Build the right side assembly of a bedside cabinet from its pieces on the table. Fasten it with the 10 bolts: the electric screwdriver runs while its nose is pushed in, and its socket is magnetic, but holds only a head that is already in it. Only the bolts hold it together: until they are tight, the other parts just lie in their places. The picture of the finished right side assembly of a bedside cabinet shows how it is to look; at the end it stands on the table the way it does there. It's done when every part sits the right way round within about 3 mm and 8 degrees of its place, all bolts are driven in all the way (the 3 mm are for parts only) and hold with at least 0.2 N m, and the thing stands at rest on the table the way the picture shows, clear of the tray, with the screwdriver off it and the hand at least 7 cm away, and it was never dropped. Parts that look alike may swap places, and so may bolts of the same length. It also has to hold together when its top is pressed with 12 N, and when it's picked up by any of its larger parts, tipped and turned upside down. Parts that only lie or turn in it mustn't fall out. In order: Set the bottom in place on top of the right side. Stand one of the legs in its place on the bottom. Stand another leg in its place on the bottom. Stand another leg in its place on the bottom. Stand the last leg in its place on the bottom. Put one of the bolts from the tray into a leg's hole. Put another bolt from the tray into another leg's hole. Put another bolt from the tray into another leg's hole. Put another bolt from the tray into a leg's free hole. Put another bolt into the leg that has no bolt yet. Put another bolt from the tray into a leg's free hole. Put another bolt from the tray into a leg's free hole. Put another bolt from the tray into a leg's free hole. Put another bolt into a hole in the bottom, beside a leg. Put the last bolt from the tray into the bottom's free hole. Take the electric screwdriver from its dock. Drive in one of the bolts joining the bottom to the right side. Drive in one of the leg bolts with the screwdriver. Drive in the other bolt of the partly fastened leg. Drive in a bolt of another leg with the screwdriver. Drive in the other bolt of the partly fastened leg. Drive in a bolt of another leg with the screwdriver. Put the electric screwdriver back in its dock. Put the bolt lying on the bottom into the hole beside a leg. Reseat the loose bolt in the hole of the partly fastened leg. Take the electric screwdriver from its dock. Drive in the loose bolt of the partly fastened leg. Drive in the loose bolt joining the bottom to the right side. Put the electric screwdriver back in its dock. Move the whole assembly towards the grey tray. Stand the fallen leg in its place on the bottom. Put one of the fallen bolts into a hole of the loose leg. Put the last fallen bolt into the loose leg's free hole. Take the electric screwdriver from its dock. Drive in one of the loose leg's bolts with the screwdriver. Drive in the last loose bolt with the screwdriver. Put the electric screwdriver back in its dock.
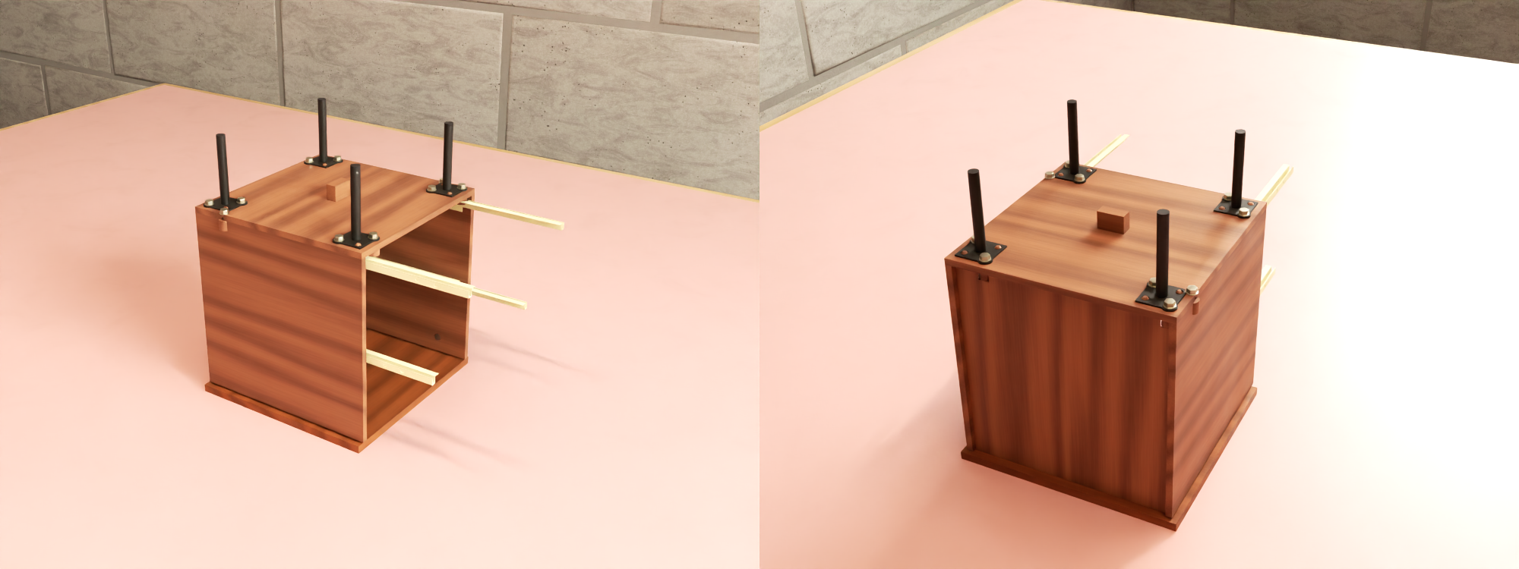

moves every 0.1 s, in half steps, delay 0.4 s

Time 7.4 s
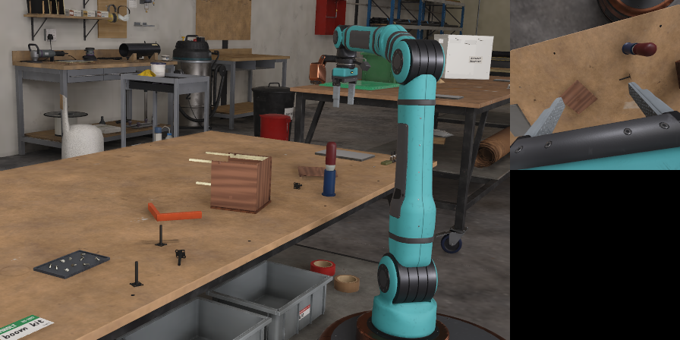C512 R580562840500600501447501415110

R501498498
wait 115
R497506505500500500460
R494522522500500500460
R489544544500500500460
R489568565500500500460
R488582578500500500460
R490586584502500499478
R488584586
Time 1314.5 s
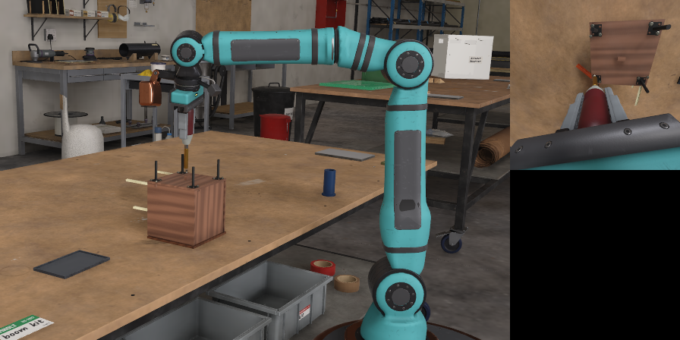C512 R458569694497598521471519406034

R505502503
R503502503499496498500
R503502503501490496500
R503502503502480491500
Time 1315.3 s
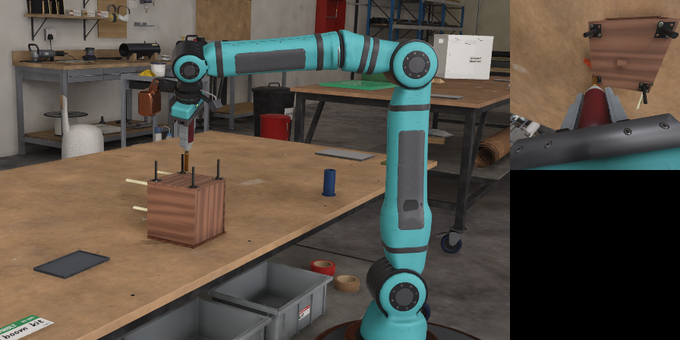C512 R458572689495591540472538412035

R502500508496462485500
R502500508491480490500
R502500506488506501500
R502498506488528509500
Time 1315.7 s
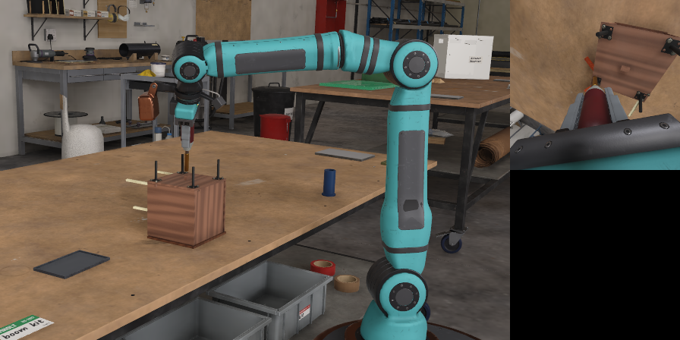C512 R459572690495591540494540409035

R501498504492540515500
R501500504494544516500
R503500503496544516500
R503500503496544518500
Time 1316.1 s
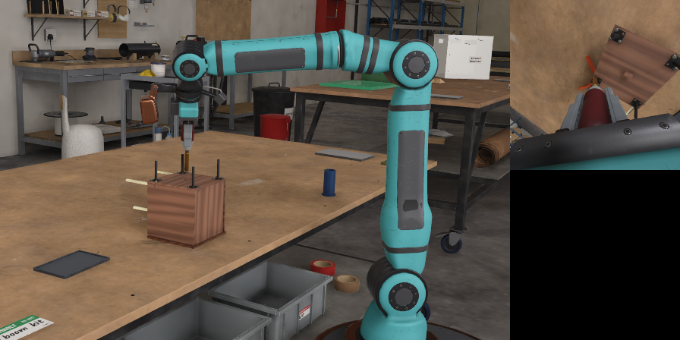C512 R458572691495593537510537408035

R504500501496544516500
R504500501496546516500
R504500501496546516500
R502500499496546516500
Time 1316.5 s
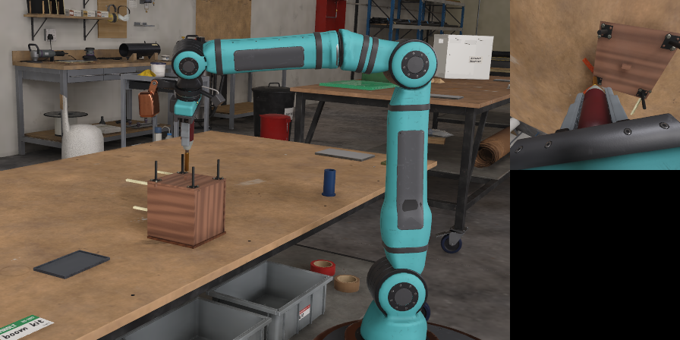C512 R458572692496594535484534407035

R504500499496544516500
R504500499496544516500
R504500499496544516500
R504500501494534510500
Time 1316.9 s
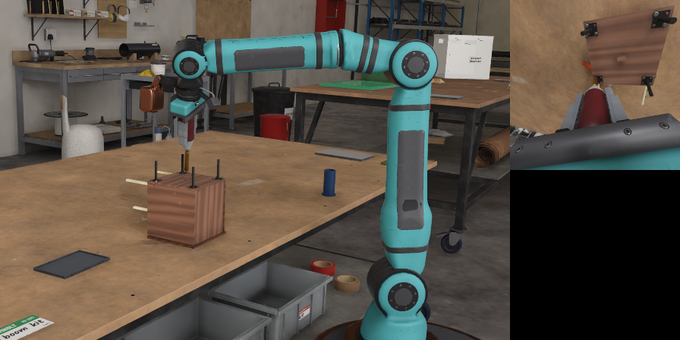C512 R458572692495594535457530415035

R503498503492512502500
R502496506488490495500
R503494510485476490500
R501494512482470488500
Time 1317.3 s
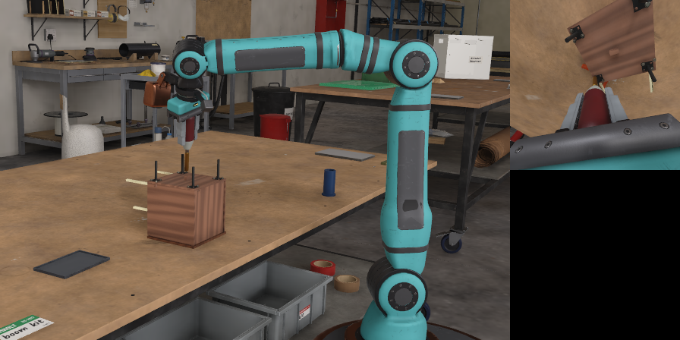C512 R458572692495594535434523428035

R500492515478468489500
R501492518478468489500
R499492521477466490500
R500494523477468492500
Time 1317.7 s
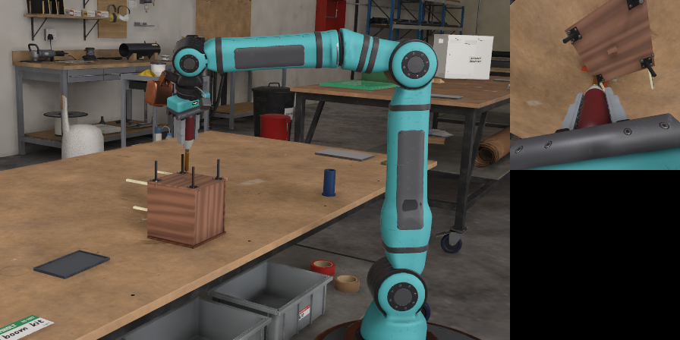C512 R458571692496595530434520428035

R498494521478468494500
R499496519478472496500
R498496517481476497500
R500496515485484498500
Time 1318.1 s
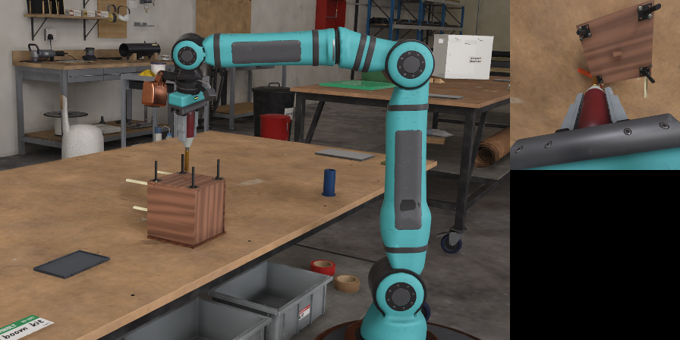C512 R458571695497598518451514414035

hold
hold
hold
hold
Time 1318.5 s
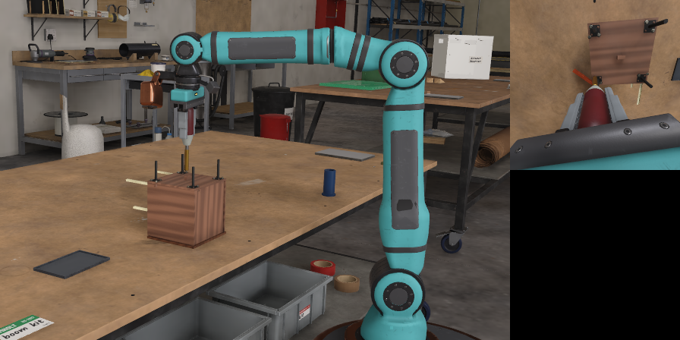C512 R457570699499600504468504405035

hold
hold
hold
hold
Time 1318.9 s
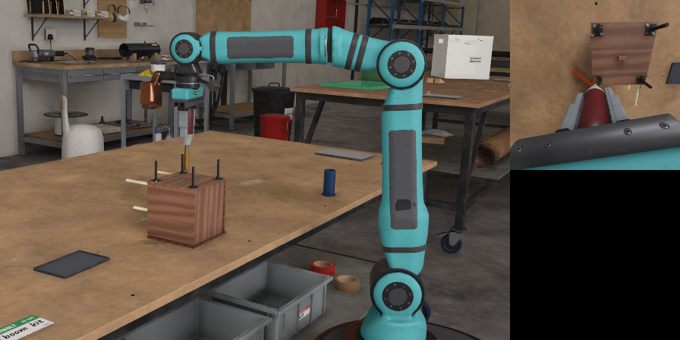C512 R457570700500600501471500404035

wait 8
R504502501
R504506501
R504510501
hold
R502508501
hold
R502506499
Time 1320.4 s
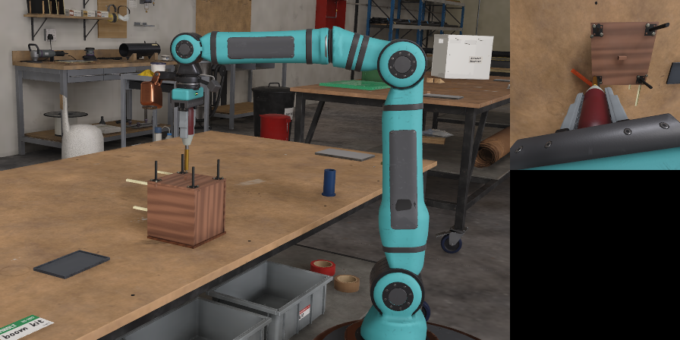C512 R457570700499600501471500404035

R502506499
R502508499
R502508499
hold
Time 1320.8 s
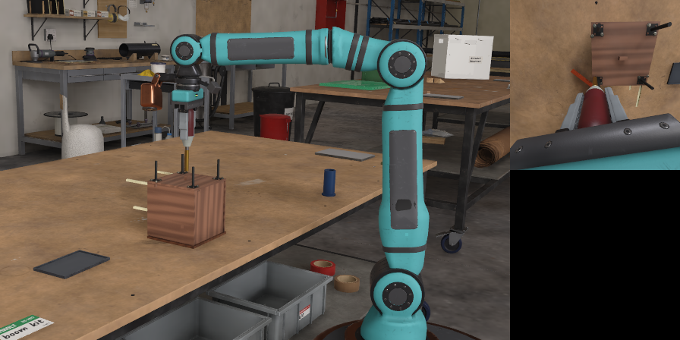C512 R457571700500600500471500404035

R502508499
hold
hold
R502508499
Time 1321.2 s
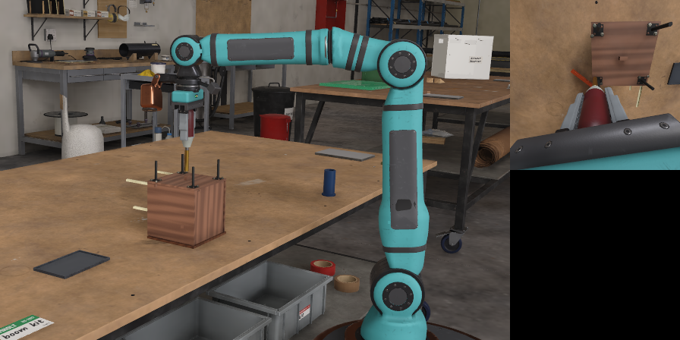C512 R457572700500600501471501404035

hold
hold
hold
hold
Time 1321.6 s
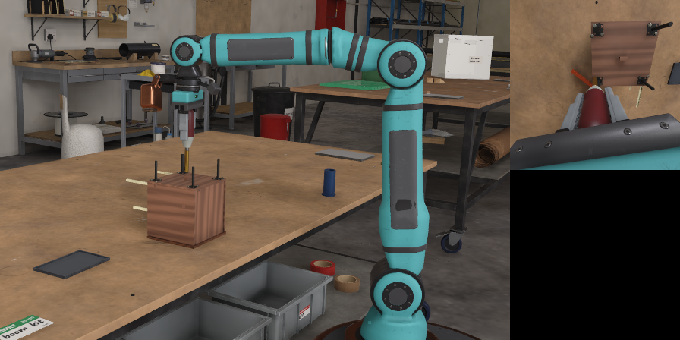C512 R457572700500600501471501404035

hold
R502508499
R502510499
R502512499
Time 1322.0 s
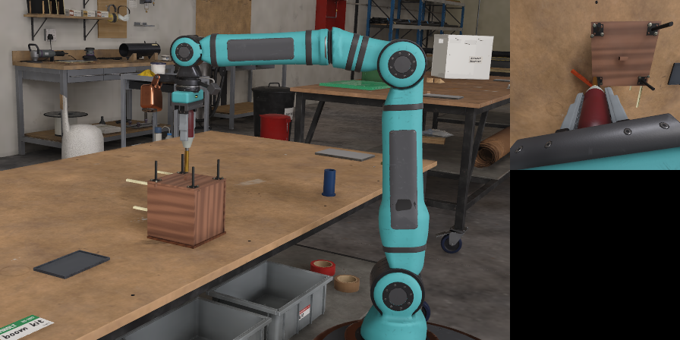C512 R457572700500600501471501404035

R502514499
R501518498
R499520498
hold
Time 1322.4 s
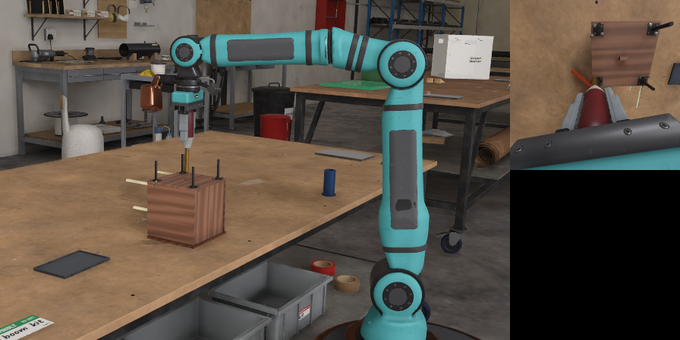C512 R457572700499600501471501404035

R499520498
hold
hold
hold
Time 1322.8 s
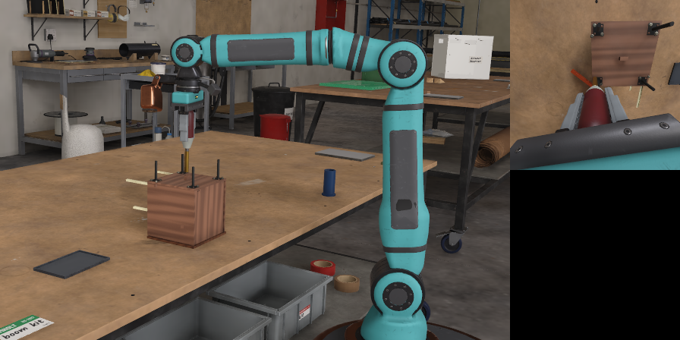C512 R457572700499600501471501404035

hold
hold
hold
hold
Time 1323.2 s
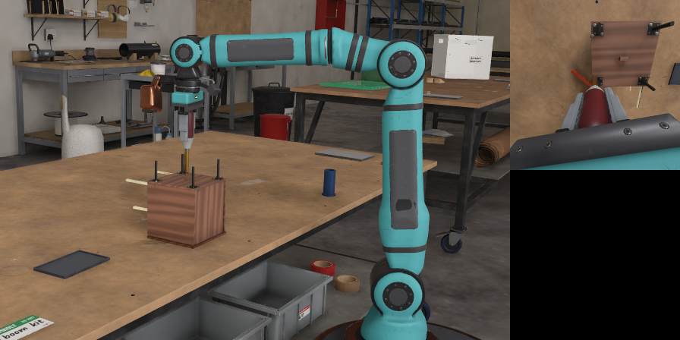C512 R457573700500600501471501404035

hold
hold
hold
hold
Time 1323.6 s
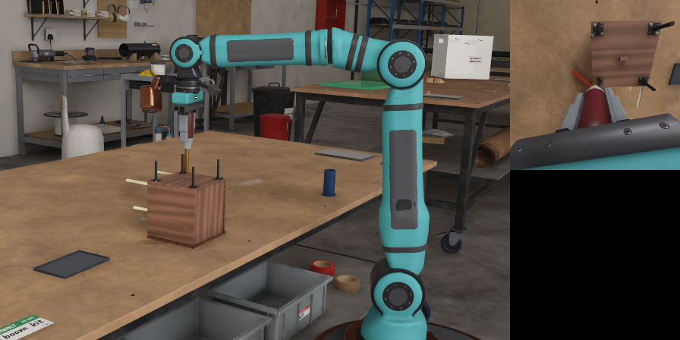C512 R457573700500600501471501404035

hold
hold
hold
hold
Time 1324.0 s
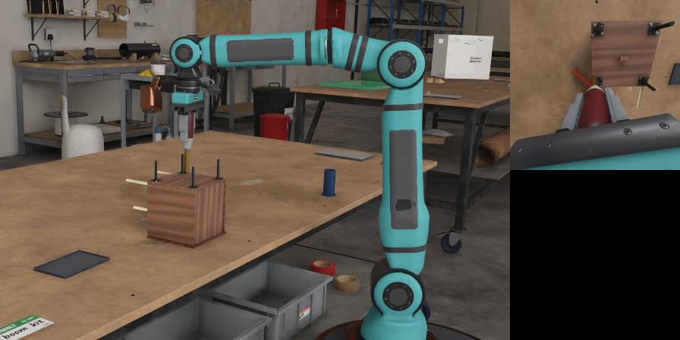C512 R457573700500600501471501404035

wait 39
R501516498
R502504499
R502494501499500502500
R505492503495500504500
R508494506492500508500
R511500509489500513500
R514500513486500516500
R516500514484500517500
R517502516484500517500
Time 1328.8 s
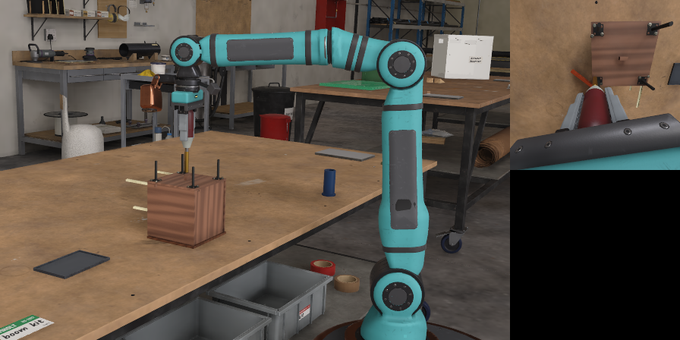C512 R457572700499600500471500404035

R517504516484500517500
R517504516484500519500
R515506517484500517500
R513506517484500517500
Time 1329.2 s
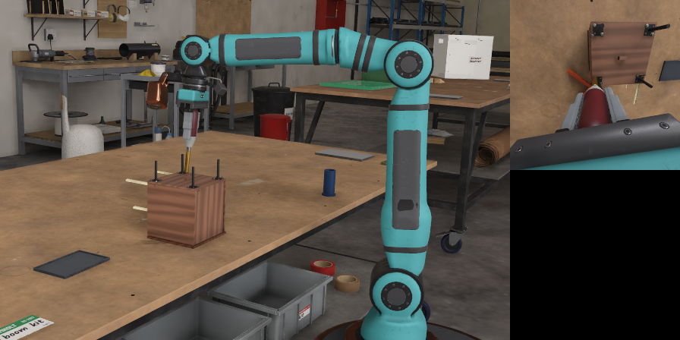C512 R459572702491599492471490405035

R511506516485500514500
R510506514487500514500
R509502510493500512500
R508498506496502509500
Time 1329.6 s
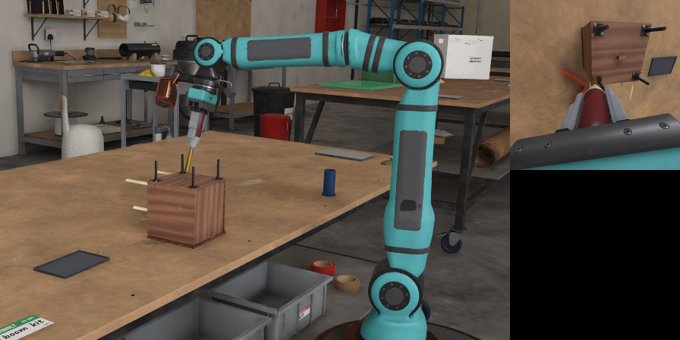C512 R462573704480596481473476407035

R505490505499502504500
R505486503
hold
hold
